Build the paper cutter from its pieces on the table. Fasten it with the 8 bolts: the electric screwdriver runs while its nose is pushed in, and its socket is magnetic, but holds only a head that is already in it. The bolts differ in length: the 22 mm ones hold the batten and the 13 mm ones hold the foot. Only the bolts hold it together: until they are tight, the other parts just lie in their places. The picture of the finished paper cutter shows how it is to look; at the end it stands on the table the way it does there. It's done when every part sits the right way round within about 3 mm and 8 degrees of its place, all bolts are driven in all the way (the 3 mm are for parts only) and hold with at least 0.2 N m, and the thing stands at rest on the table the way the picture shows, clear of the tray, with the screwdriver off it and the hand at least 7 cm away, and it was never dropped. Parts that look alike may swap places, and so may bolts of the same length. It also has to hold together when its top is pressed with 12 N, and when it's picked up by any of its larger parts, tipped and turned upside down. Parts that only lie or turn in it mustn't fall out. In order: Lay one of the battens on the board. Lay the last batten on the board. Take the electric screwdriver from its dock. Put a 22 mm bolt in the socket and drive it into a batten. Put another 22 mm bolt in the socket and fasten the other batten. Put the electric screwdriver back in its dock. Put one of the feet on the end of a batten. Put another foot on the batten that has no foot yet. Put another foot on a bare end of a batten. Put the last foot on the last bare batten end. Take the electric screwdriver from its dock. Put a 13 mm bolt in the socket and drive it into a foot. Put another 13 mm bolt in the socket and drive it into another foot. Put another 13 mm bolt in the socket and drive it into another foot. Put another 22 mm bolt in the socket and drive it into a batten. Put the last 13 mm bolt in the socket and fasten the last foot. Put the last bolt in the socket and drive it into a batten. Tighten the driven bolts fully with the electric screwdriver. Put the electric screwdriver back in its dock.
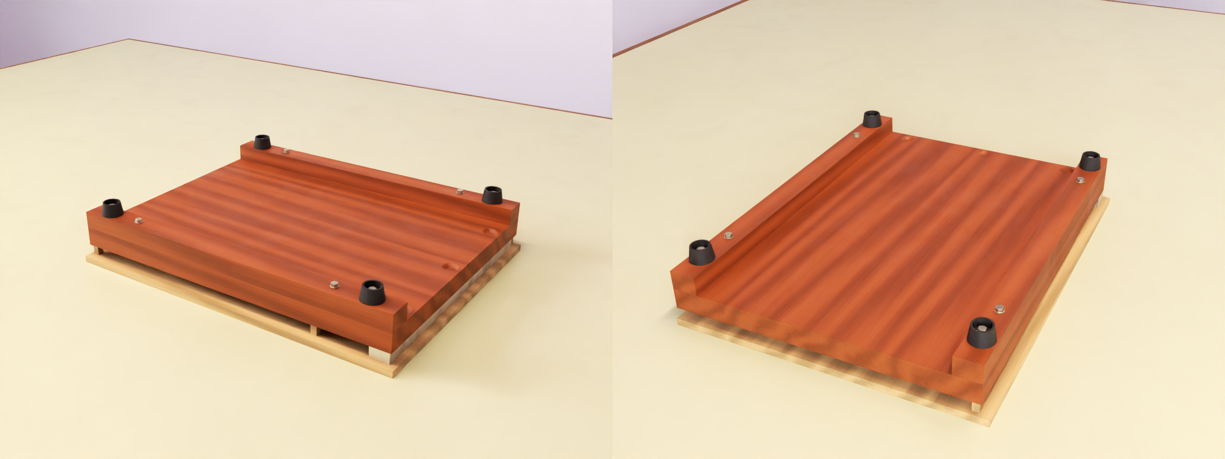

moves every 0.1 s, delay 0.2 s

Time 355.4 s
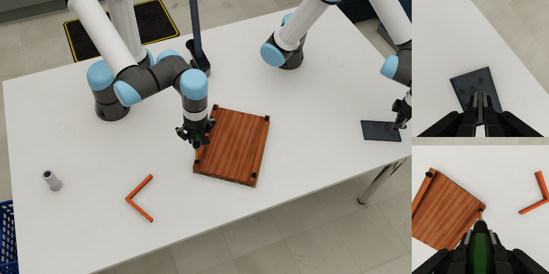C557 R484756414500600502407500464028 L680793453500600500462500407006

hold
hold
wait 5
R500500500
R500501500
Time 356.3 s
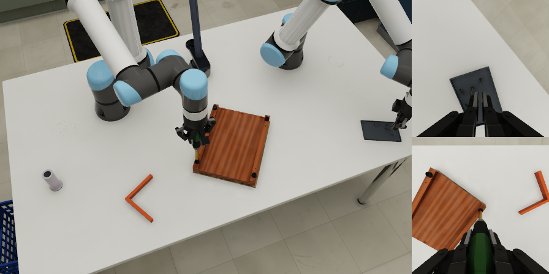C557 R484756414500600502407501464028 L680793453500600500462500407006

R500501500
R500501500
R500501500
R500502500
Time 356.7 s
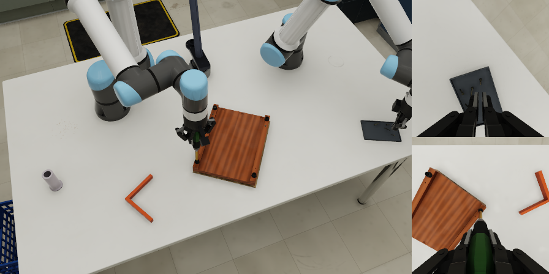C557 R484757414500600502407501464028 L680793453500600500462500407006

R500502500
R500502500
hold
hold
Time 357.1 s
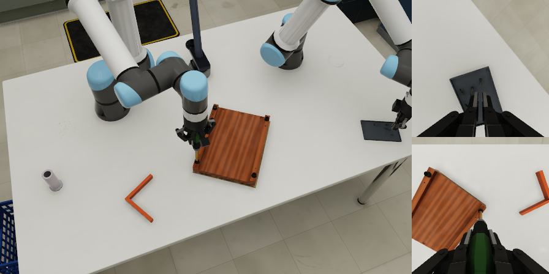C557 R484758413500600502407501464028 L680793453500600500462500407006

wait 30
L501508499
L502518498
L502520499
L502514499
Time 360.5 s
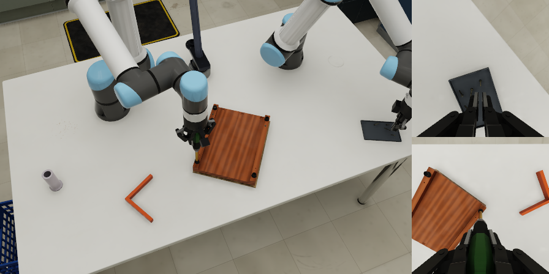C557 R484758413500600502407501464028 L680795453500600500462500407006

L501509500
L500506500
L500503500
hold
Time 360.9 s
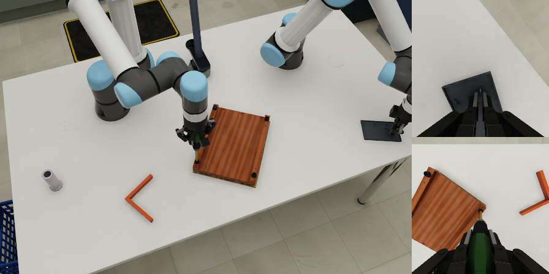C557 R484758414500600502407501464028 L681801452500600500462500407006

L500500500
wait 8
L500502500
L500504500
L500504500
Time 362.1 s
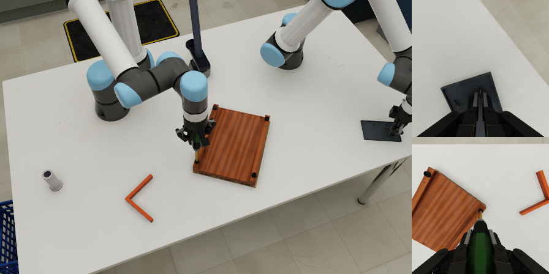C557 R484758414500600502407501464028 L681802452500600500462500407006

L500502500
L500501500
L500501499
hold
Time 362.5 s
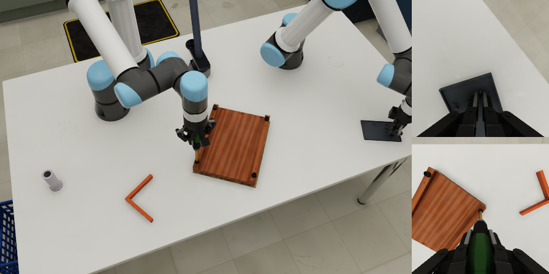C557 R484758414500600502407501464028 L681803452500600500462500407006

L500500500
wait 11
R500502500
R500504500
R500505500
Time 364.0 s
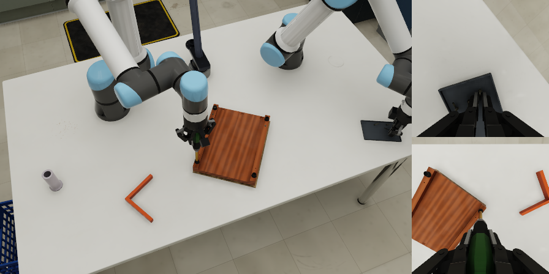C557 R484758414500600502407501464028 L681803452500600500462500407006

R500505500
R500506500
hold
hold
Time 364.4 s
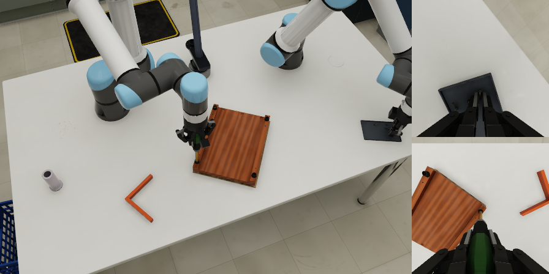C557 R484759413500600502407500464028 L681803452500600500462500407006

hold
hold
hold
hold
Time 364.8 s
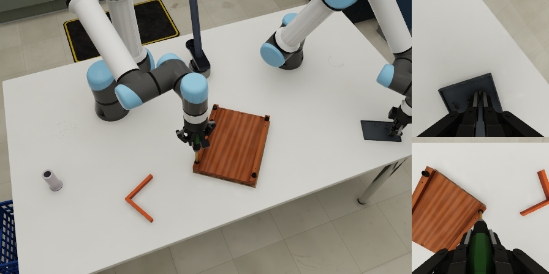C557 R484760413499600502407500464028 L681803452500600500462500407006

hold
R500504500 L500500500500500500494
R500505500
hold
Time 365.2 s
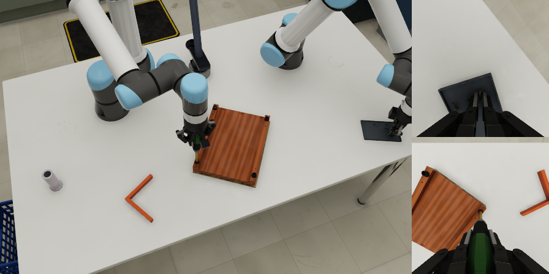C557 R484760413499600502407500464028 L681803452500600500462500407006

hold
R500504501
R500505501
hold
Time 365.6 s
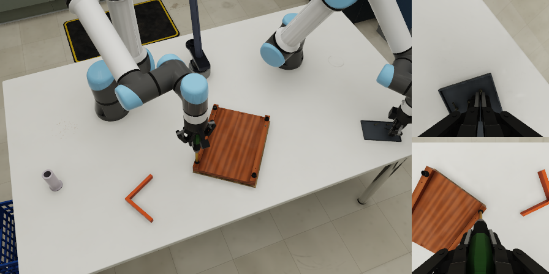C557 R484760413499600503407500464028 L681803452500600500462500407002

hold
hold
R500505500
hold
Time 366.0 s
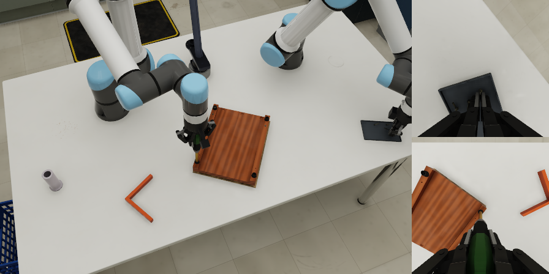C557 R484760413499600502407500464028 L681803452500600500462500407002

hold
hold
hold
hold
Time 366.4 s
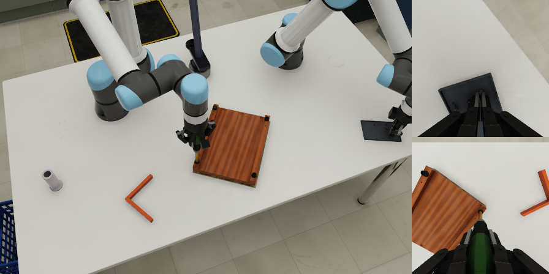C557 R484760413499600502407500464028 L681803452500600500462500407002

hold
hold
hold
R500505500
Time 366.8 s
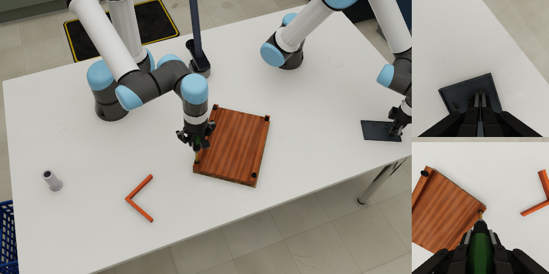C557 R484760413499600502407500464028 L681803452500600500462500407002

hold
hold
hold
hold
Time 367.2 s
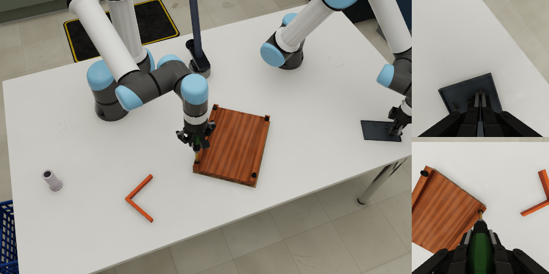C557 R484761413499600503407500464028 L681803452500600500462500407002

hold
hold
hold
R500505501
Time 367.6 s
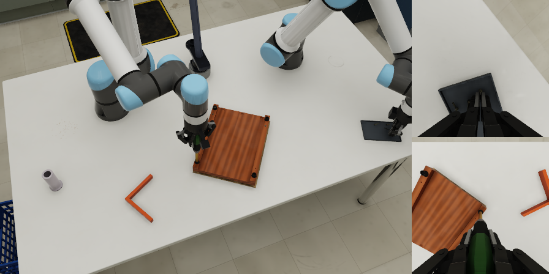C557 R484761413499600503407500464028 L681803452500600500462500407002

hold
hold
hold
hold
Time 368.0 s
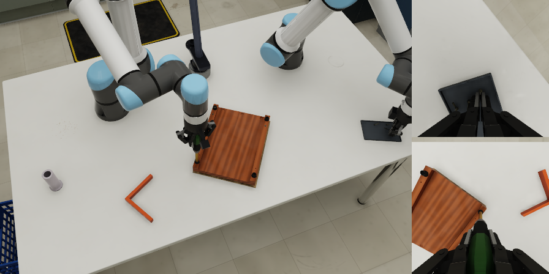C557 R484761414499600502407500464028 L681803452500600500462500407002

hold
R500505500
hold
hold
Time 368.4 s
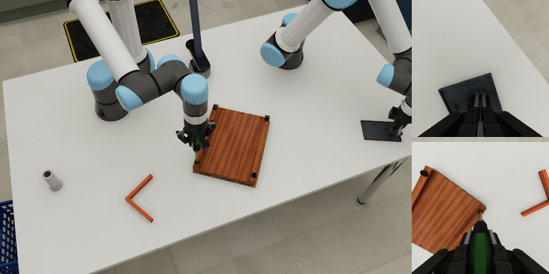C557 R484761414499600502407500464028 L681803452500600500462500407002

hold
hold
hold
hold
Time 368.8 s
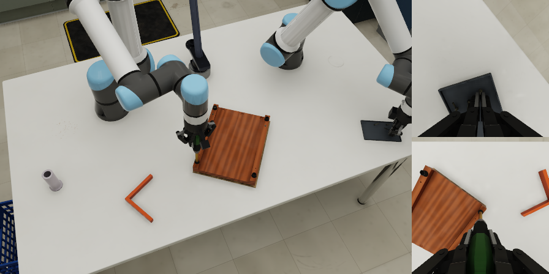C557 R484761413499600502407500464028 L681803452500600500462500407002

hold
hold
R500505500
hold
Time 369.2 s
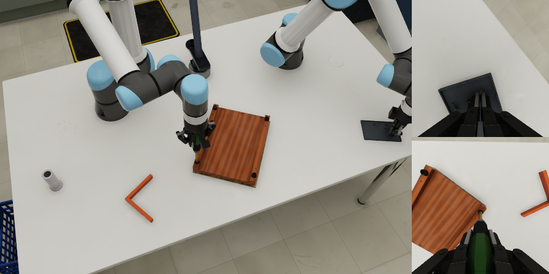C557 R484761413499600502407500463028 L681803452500600500462500407002

hold
hold
hold
hold
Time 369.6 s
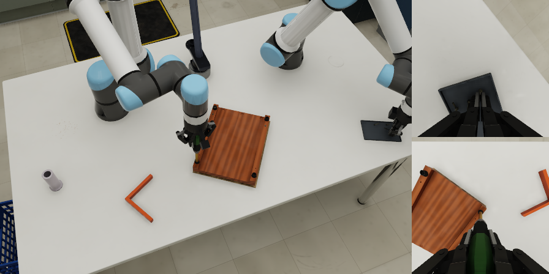C557 R484761413499600502407500464028 L681803452500600500462500407002

hold
hold
hold
hold
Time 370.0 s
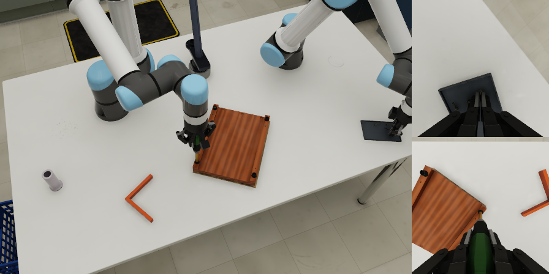C557 R484761413499600502407500464028 L681803452500600500462500407002

hold
R500504500 L500498500
R500501500 L500493500
R500495500 L499486501500498500500
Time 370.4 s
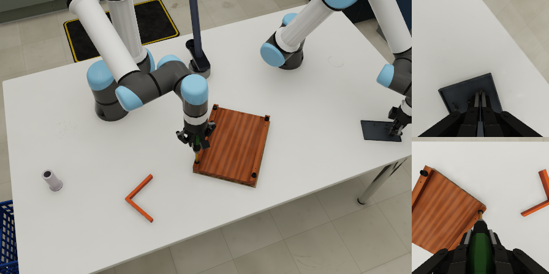C557 R484761413499600502407500464028 L681803452500600500462500407002

R500486500 L496478502500493501500
R504478503500501499500 L490474503499486502500
R514471509500502498500 L481475505499477504500
R524472513502503496500 L475481506500470506500
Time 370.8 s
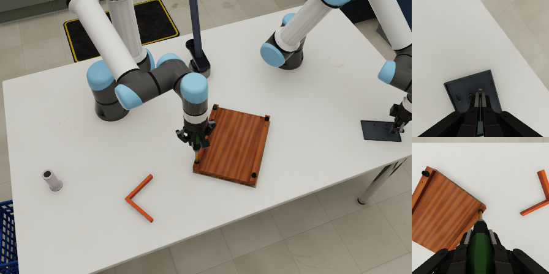C557 R484758413500600502407500464028 L680798453500600500467500406002

R531479516503504493500 L473487506500467506500
R535488519504505491500 L472491506501466507500
R536493519505506490500 L472494505502466507500
R534497518506506489500 L474496506502466507500
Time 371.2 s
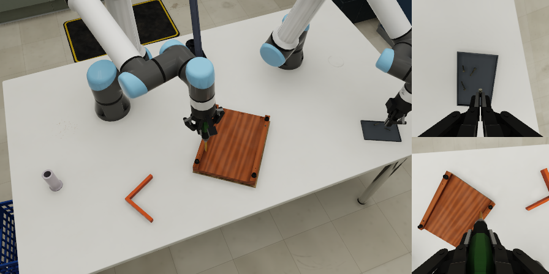C557 R493747419506600504405507469028 L670789455494600497508498400002

R533500517506507487500 L476497506502466507500
R534501517506507487500 L476497506503466508500
R534502517507508487500 L476499505505465509500
R532504518508508486500 L477500504505465509500
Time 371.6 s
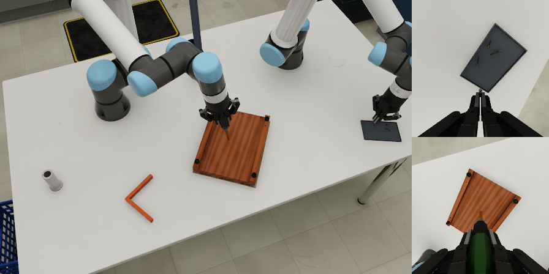C557 R508746427522597511405524479028 L659786457486599494557503418002

R532505519508507486500 L478501505506466509500
R534506521508507487500 L479499505506466508500
R535506521508507488500 L479499505507466509500
R535506520508506488500 L479499505508466509500
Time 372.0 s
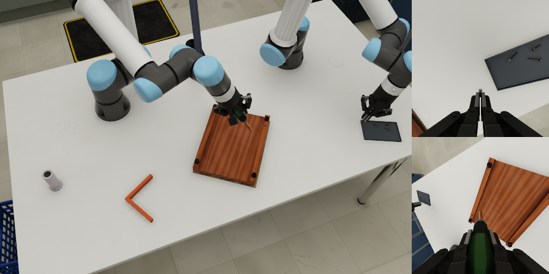C557 R523748435541590518410542493028 L648786459477597492590518459002

R536507518508505488500 L479499504508467509500
R537508517508505489500 L479500504509467510500
R540509519507504491500 L479500504510467510500
R539510520505503493500 L478500503510467510500
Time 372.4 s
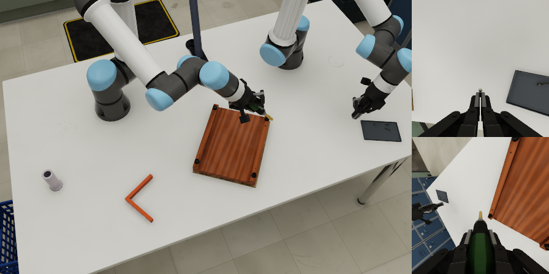C557 R539751444556579523418556507028 L639786461470595489594532512002

R534510519504503495500 L476500504511467511500
R525509515502502496500 L477500505511468511500
R517508509 L478499506512469511500
R511506504 L477499507513469511500
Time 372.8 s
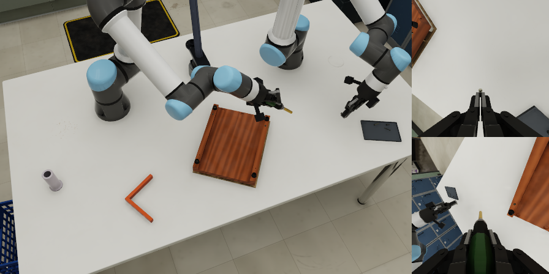C557 R555755453564572526424562517028 L629786463461591486569539561002

L475500506513470511500
R501501500 L474501505514470511500
L473500505515470512500
L471500505514472511500
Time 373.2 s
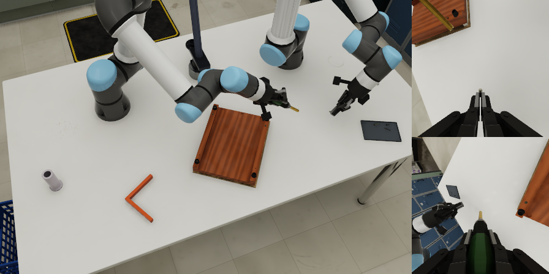C557 R560758456566571526425564517028 L618786466454587482526532591002

R500499500 L468501505514474511500
L467503504513477510500
L469503502509484507500
L473502501505491504500
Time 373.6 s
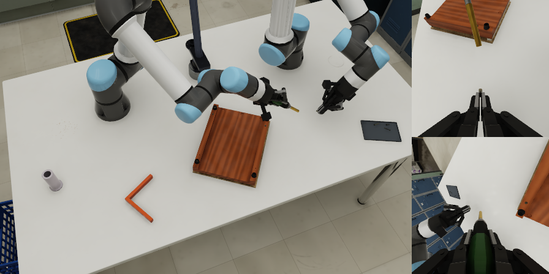C557 R560758455566570526425564517028 L605786468448583480481511597002

L482501499
L490501499500499501500
L495501499
hold
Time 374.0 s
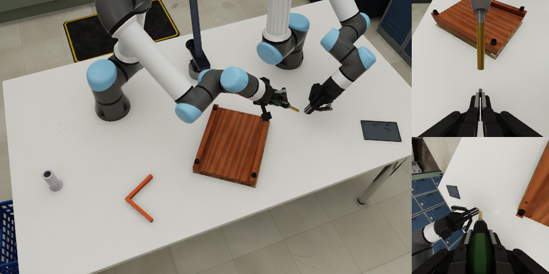C557 R560758456566570526425564517028 L594787468445581479465501594002

hold
hold
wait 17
R501501501
R507505503
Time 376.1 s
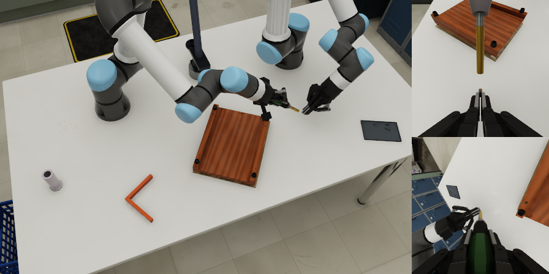C557 R560758456566570526425564517028 L592787468445581479464500593002

R512508504
R510507504
R507505503
R504503502
